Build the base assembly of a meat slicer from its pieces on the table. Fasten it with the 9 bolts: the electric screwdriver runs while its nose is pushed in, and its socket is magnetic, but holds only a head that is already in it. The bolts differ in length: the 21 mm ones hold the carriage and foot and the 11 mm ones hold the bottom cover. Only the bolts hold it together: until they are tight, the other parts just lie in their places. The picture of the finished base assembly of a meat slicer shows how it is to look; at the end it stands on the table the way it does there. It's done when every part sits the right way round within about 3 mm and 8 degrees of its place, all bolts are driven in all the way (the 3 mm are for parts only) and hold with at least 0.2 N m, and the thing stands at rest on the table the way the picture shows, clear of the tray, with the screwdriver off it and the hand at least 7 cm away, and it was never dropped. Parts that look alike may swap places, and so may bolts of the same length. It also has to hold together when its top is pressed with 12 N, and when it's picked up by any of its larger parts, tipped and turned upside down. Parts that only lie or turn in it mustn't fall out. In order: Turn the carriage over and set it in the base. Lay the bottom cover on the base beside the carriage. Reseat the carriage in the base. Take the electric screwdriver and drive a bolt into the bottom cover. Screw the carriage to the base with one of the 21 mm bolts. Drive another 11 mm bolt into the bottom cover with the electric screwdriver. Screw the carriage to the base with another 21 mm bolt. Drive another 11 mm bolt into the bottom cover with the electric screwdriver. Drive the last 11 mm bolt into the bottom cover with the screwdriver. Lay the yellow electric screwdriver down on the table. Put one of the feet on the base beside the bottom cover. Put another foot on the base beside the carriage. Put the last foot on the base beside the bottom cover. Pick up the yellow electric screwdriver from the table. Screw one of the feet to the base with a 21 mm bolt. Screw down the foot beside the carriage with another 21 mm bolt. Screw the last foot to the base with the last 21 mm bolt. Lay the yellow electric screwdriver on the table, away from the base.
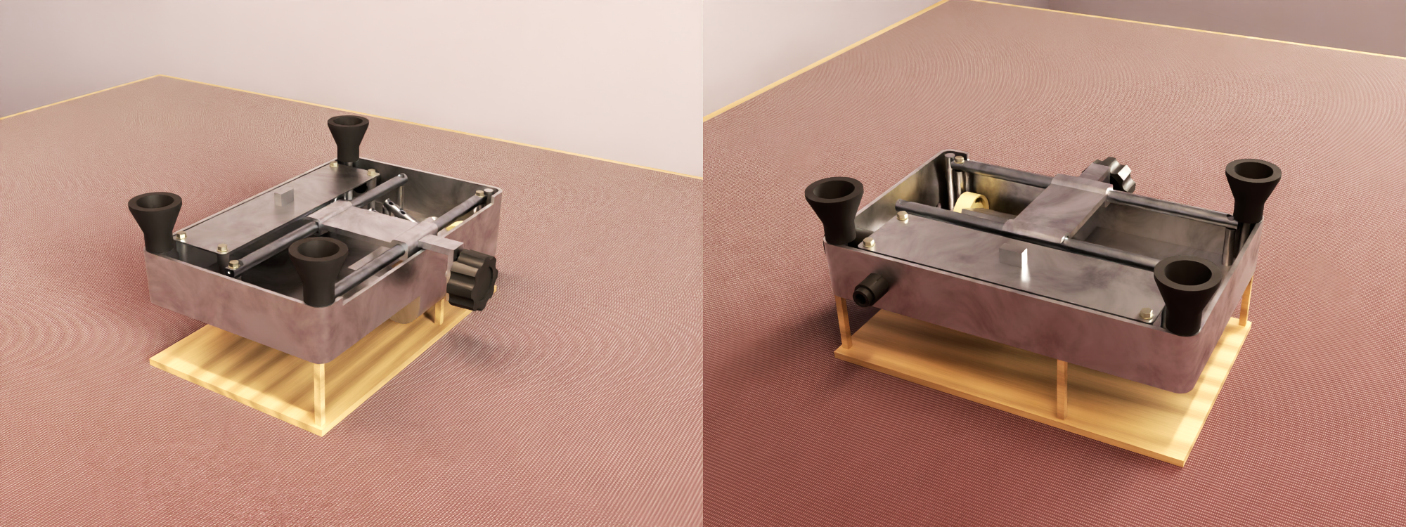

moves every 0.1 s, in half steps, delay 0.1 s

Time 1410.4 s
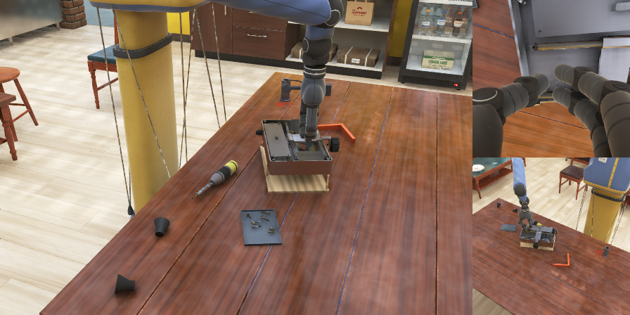C529 R553648550500600501506499600004t500486677i515513678m485513678e457527512

R514514504498486498500
R508506502498492498500
hold
R500496502
hold
hold
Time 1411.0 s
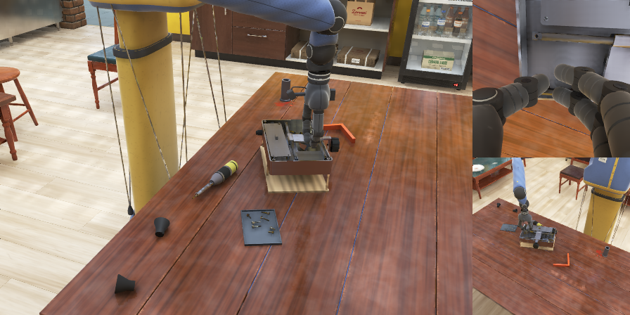C529 R556651550501600500497500600004t500486677i515513678m485513678e460529514

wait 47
R500504502500498500500
R500518500
R500530500
R500534500500498500500
R500532500
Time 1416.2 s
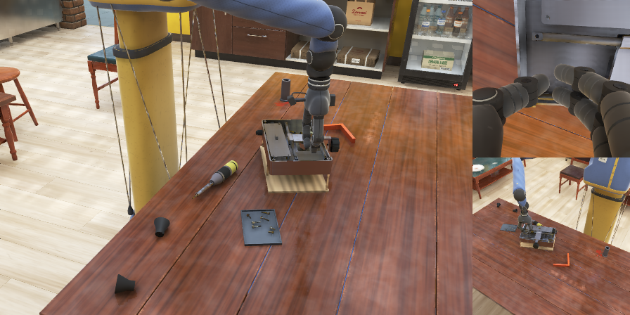C529 R556656549501600501496499600004t500486677i515513678m485513678e461531514

R500524502
R500514502
R502506502
R502502504
R502500504
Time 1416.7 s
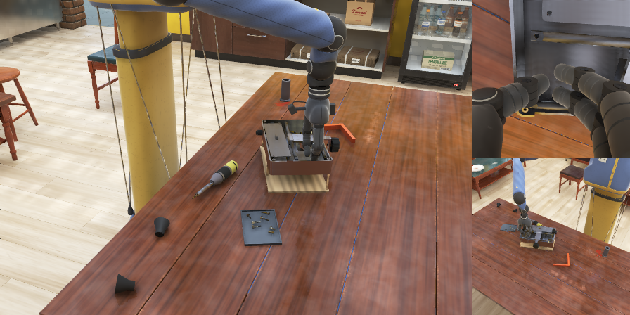C529 R557661549501600501495499600004t500486677i515513678m485513678e462534515

hold
hold
hold
hold
hold
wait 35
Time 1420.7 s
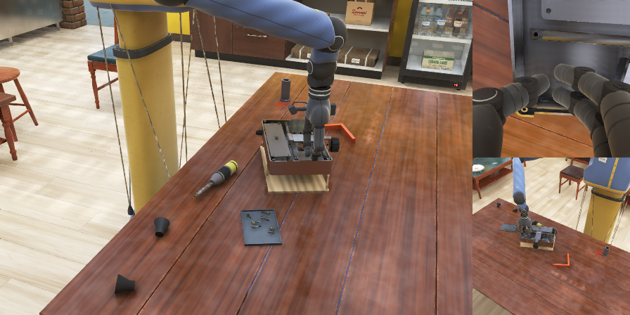C529 R557662549501600501495499600004t500486677i515513678m485513678e463534515

hold
hold
hold
hold
hold
hold
hold
hold
R500496502
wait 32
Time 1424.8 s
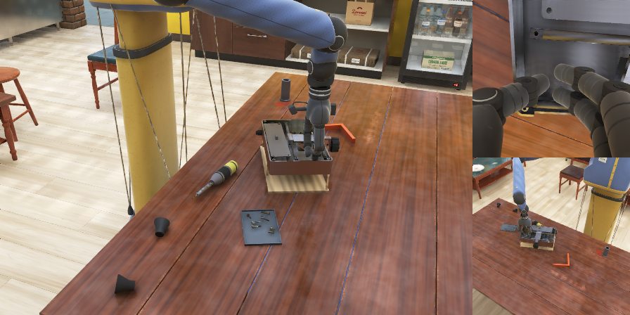C529 R558662549501600501495499600004t500486677i515513678m485513678e463534515

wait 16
R500496504
R502496504
R502496502
hold
hold
hold
hold
hold
Rm500500499
hold
hold
hold
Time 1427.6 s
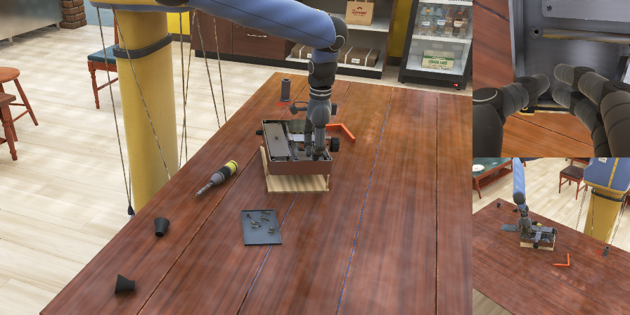C529 R558661549501600501495499600004t500486677i515513678m485513678e463534515

hold
hold
hold
hold
Rm500500501
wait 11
Rm500500499
hold
hold
hold
hold
hold
hold
Rm500501501
hold
hold
hold
hold
hold
Rm500499500
R500498504
hold
hold
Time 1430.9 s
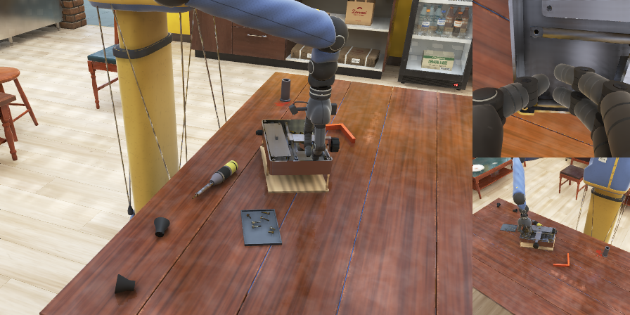C529 R558662549501600501495499600004t500486677i515513678m485513678e463534515

R500496502
hold
Rm500501500
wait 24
Rm500500499
hold
hold
Rm500500501
Rm500500501
hold
hold
hold
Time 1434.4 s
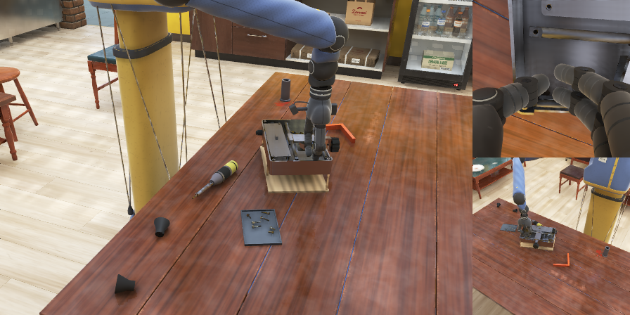C529 R558661549501600501495499600004t500486677i515513678m485513678e463534515

hold
hold
hold
hold
hold
hold
hold
hold
hold
hold
hold
hold
hold
hold
R500498502
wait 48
R500496502
hold
hold
hold
hold
hold
hold
Rm500500499
hold
hold
hold
hold
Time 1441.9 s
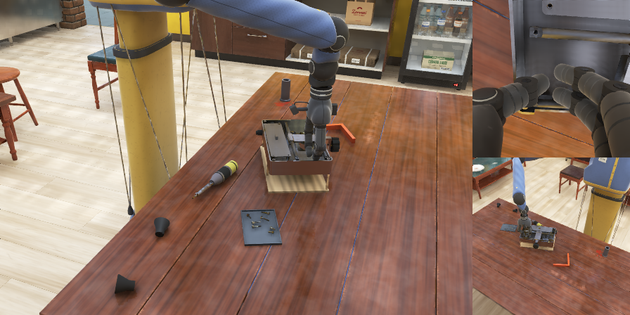C529 R558662549501600501495499600004t500486677i515513678m485513677e464534515

hold
Rm500500501
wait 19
Rm500499500
hold
hold
hold
hold
Rm500500499
hold
hold
hold
hold
hold
Rm500501501
hold
hold
hold
hold
hold
hold
hold
hold
hold
R498496504
R494494504m500499500
R492486502
R492472502e496484494
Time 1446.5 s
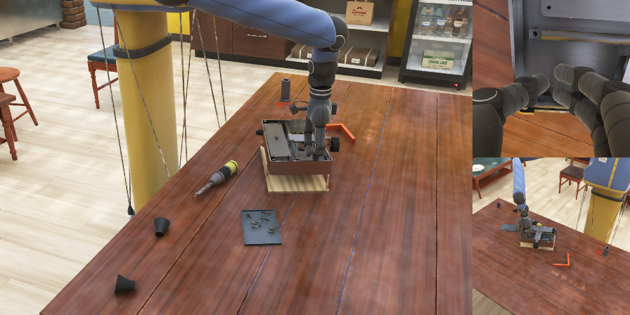C529 R558661549501600501495499600004t500486677i515513678m485513678e463534515

R494458506
R494446512
R494450536m500501500
R493474570
R489492594
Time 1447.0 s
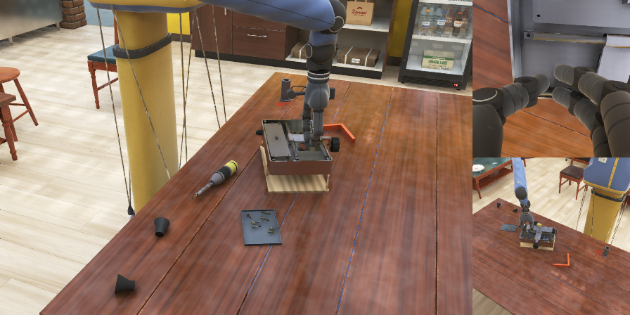C529 R556650554502600501495500600004t500486677i515513678m485512678e461529514

R485494602e532510512
R485490600e540490510
R485490594e544488510
R487494584e542492510
R491498572e542486510
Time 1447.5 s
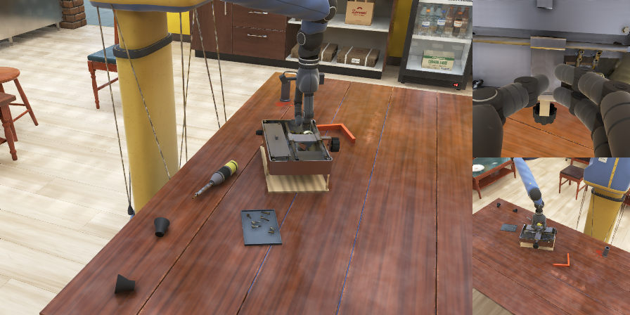C529 R553649580501600500495500600004t500486677i515513678m485513678e471529516

R493498560
R494498548
R494500532
hold
hold
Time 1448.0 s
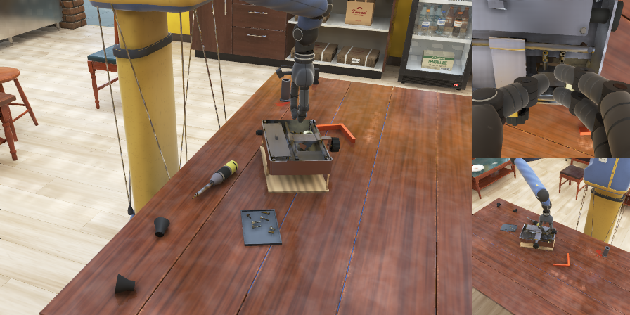C529 R551650592501600500495500600004t500486677i515513678m485513678e480529519

hold
hold
hold
hold
hold
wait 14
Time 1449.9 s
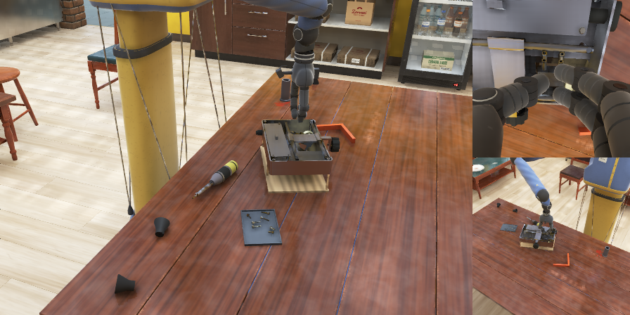C529 R551650592501600501495499600004t500486677i515513678m485513678e480529519

hold
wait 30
R498504504
R498520506
R498534506
R500538504500498500500e504516504
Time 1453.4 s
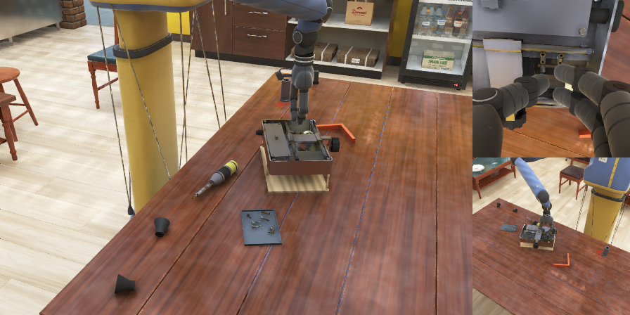C529 R551653593501600501495499600004t500486677i515513678m485513678e480530520

R500536504
R496526504500500500500
R494516504
R492508504
R492502504
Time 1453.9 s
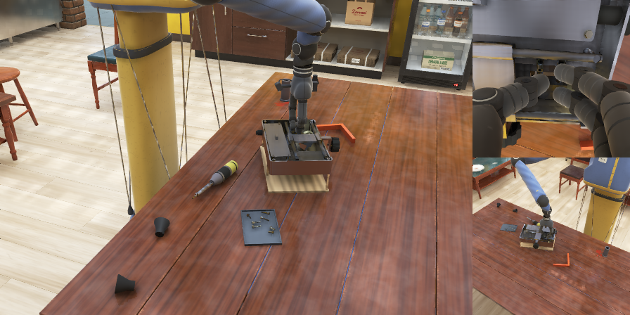C529 R551661593500600501495499600004t500486677i515512678m485513678e481534521

hold
hold
R498500502i500503502
Ri500504502
hold
Ri500505502
Ri500506502
hold
Ri500507502
hold
Ri500507503
Ri500508503
hold
hold
Ri500508504
Ri500509504
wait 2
Ri500510504
hold
Ri500511504
hold
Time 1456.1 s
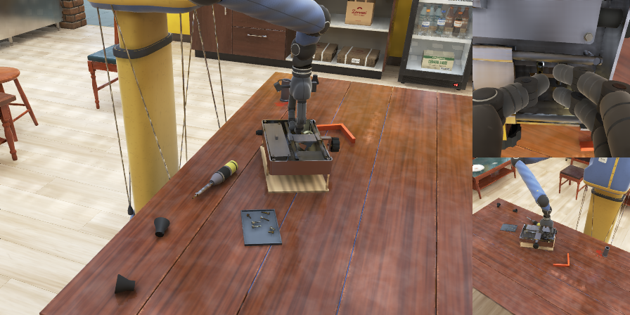C529 R550661593500600501495499600004t500486677i515512678m485513678e481535521

hold
Ri500511504
Ri500512504
hold
hold
Ri500513504
hold
hold
Ri500513504
hold
Ri500514504
hold
hold
hold
Ri500514504
hold
hold
hold
Ri500514505
hold
Ri500515505
hold
hold
hold
hold
hold
hold
R496500506
hold
Ri500515505
hold
hold
hold
Ri500515505
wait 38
Ri500516505
hold
hold
hold
hold
R494502506
hold
hold
hold
hold
hold
hold
hold
hold
hold
hold
hold
hold
hold
hold
hold
hold
hold
hold
hold
hold
hold
Ri500515504
hold
hold
R494502506
hold
hold
R494502506
hold
Ri500516505
hold
hold
hold
hold
hold
hold
hold
hold
hold
Ri500516506
hold
hold
hold
hold
hold
Ri500517505
hold
hold
hold
hold
R492502506
hold
hold
R494502504
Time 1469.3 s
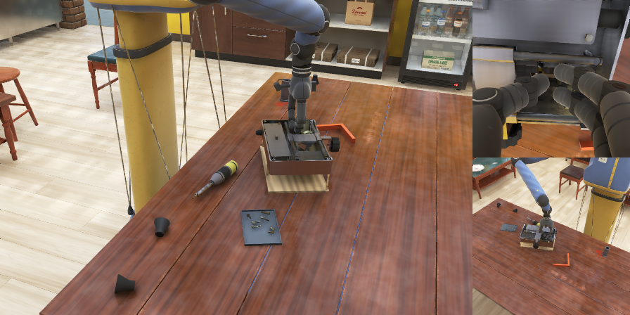C529 R550660593501600501495499600004t500486677i515513678m485513678e480534520

Ri500517504
hold
hold
hold
hold
hold
hold
Ri500515505
hold
hold
R494502506
Ri500514505
hold
hold
Ri500514504
hold
hold
hold
hold
hold
hold
hold
Ri500514504
hold
hold
hold
hold
Ri500513505
hold
hold
Ri500513504
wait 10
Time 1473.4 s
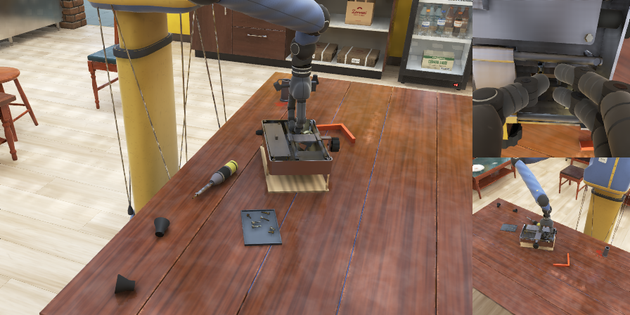C529 R550660593501600501495499600004t500486677i515513678m485513678e480534520

hold
hold
hold
hold
hold
hold
hold
Ri500513503
hold
hold
R494502506i500512504
hold
hold
hold
hold
hold
Ri500512505
hold
hold
hold
hold
hold
hold
hold
hold
hold
hold
hold
hold
Ri500513505
hold
hold
hold
hold
hold
hold
Ri500514504
hold
hold
hold
hold
hold
hold
hold
hold
hold
hold
hold
hold
hold
Ri500514504
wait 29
Ri500514505
hold
hold
hold
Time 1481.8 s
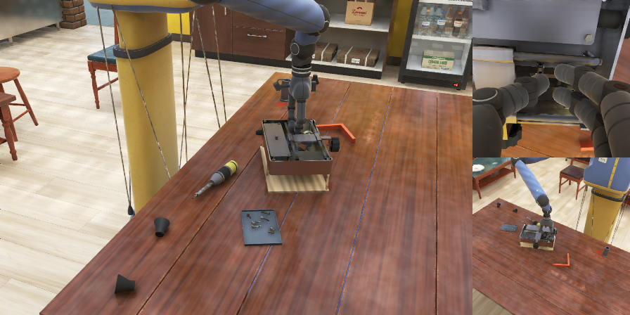C529 R550661593501600501495499600004t500486677i515513678m485513678e480534520

hold
hold
hold
hold
hold
hold
hold
hold
hold
hold
hold
hold
hold
hold
hold
hold
hold
hold
hold
hold
hold
Ri500513504
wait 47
Ri500514505
hold
hold
hold
hold
R492504506
hold
hold
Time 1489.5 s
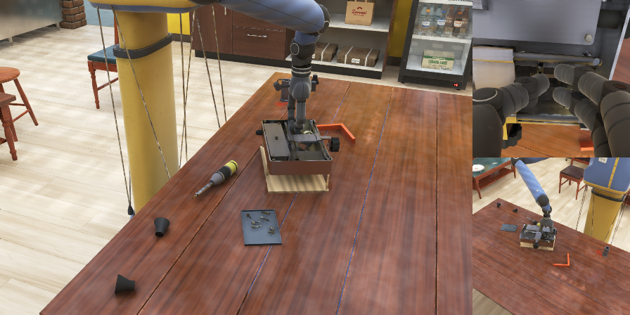C529 R550660593501600501495499600004t500486677i515512678m485513678e480534520

hold
hold
hold
hold
hold
hold
hold
hold
hold
hold
Ri500515504
hold
hold
hold
Ri500515505
hold
hold
hold
hold
hold
hold
hold
hold
hold
hold
hold
hold
Ri500516506
hold
hold
hold
hold
Ri500516505
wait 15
Ri500517504
hold
hold
hold
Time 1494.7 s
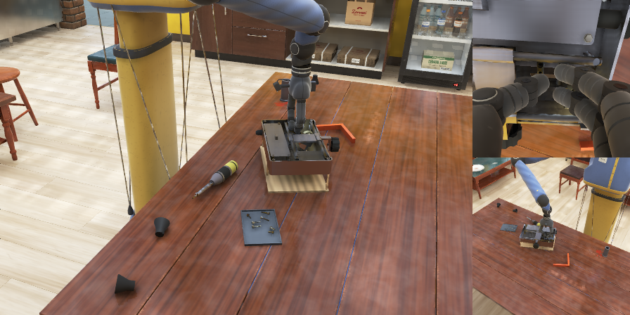C529 R550661593501600501495499600004t500486677i515513678m485513678e480534520

Ri500516505
hold
hold
hold
hold
hold
hold
Ri500516506
hold
hold
hold
hold
hold
hold
hold
hold
hold
hold
Ri500516505
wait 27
R492504504
R490502504
hold
Ri500516504
hold
R492504506
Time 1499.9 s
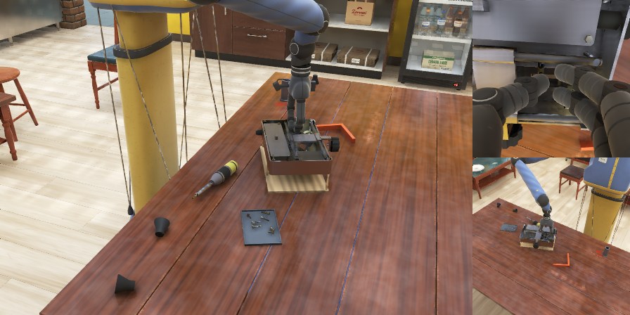C529 R550660593501600501495499600004t500486677i515513678m485513678e480534520

hold
hold
Ri500515505
hold
hold
hold
hold
hold
Ri500514505
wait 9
Ri500513506
hold
hold
Ri500514505
hold
Ri500514504
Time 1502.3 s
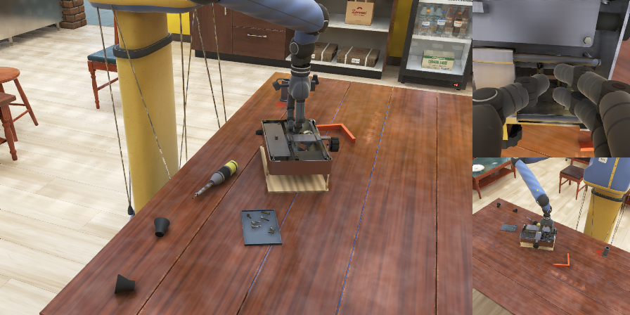C529 R549660593500600501495499600004t500486677i515513679m485513678e480534520

hold
hold
Ri500514504
hold
hold
hold
Ri500514504
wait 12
Ri500513504
hold
R496502504
R498500504
R500498504
R504496506
R506496508
R506498514i500507502
R504498516i500492498
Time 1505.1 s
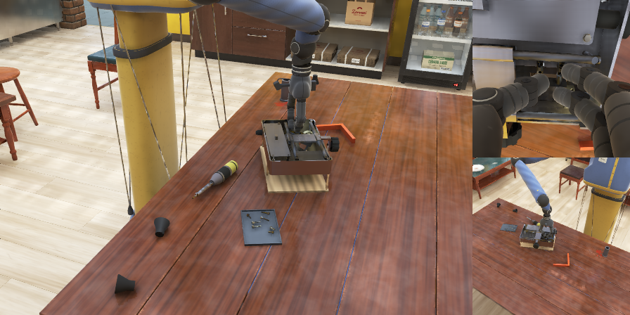C529 R550660593500600501495499600009t500486677i515523682m485513678e481534521

R502496518i500489497
R498496518i500490497
R496498518
R496498514i500497499
hold
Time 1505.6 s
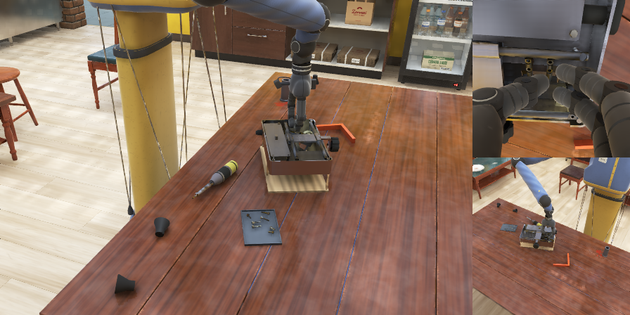C529 R550660597501600501495499600005t500486677i515514679m485513678e483536522

hold
hold
hold
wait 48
R500480502
R504462500t500497500i500503500m500502500
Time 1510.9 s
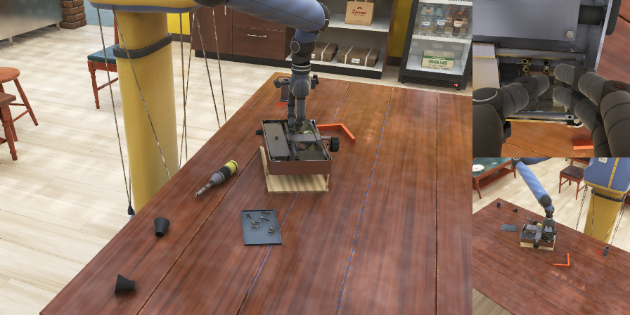C529 R550660598500600501495499600004t500486677i515513678m485513678e484536522

R508456490t500493500i500507500m500506500
R508462482t500497500i500503500m500502500e490472490
R510470470t500491500i500509500m500509500
R512478462t500498500i500502500m500503500
R510488454t500490500i500510500m500511500
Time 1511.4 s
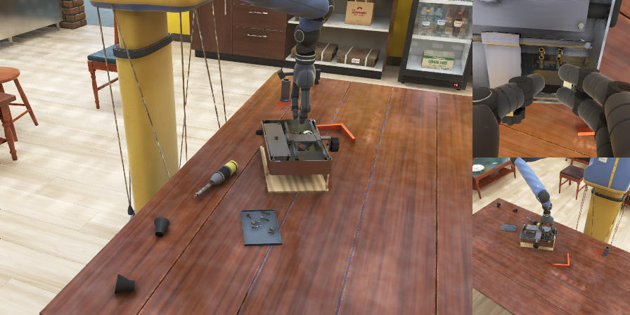C529 R553651592501600501495499600018t500479677i515519678m485519678e482529520

R510492450t500498500i500502500m500502500
R510496454t500490500i500510500m500510500
R510500456t500498500i500502500m500502500
R508500464t500490500i500510500m500510500
R506500472t500487500i500514500m500514500
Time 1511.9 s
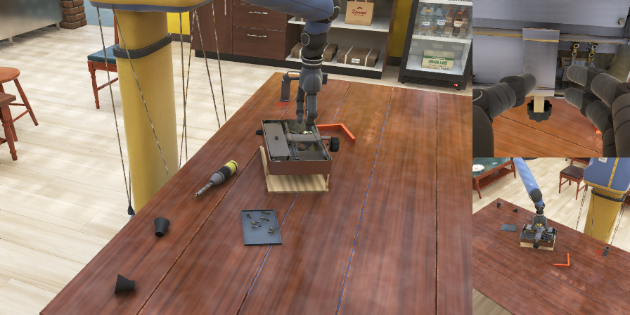C529 R556650579500600501495499600034t500470677i515528678m485528678e476527517

R502498486
hold
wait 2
R500498502
hold
hold
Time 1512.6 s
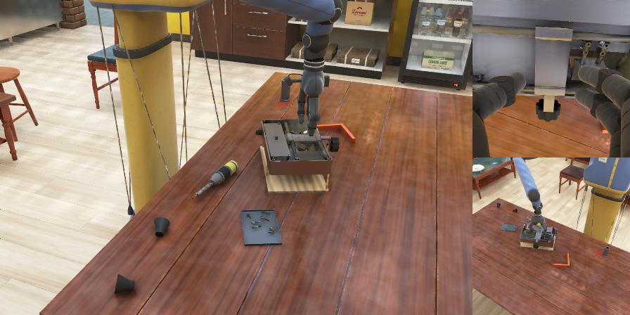C529 R556650576501600501495499600061t500458677i515541679m485541678e474527517

R498508502
R496522502
R496528502
R498526502e500508502
R500520502
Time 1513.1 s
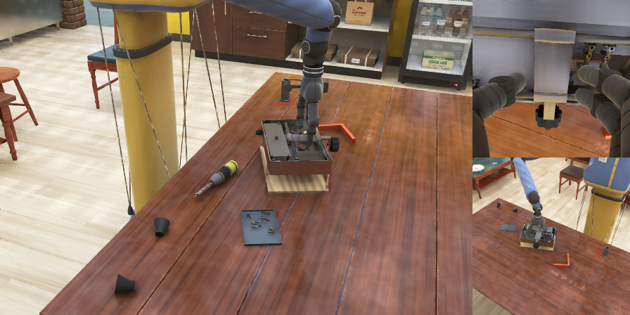C529 R556656576500600501495499600061t500458677i515541679m485542678e475529517

R500514500
R496510500
R496508500
R496510500
R496510502
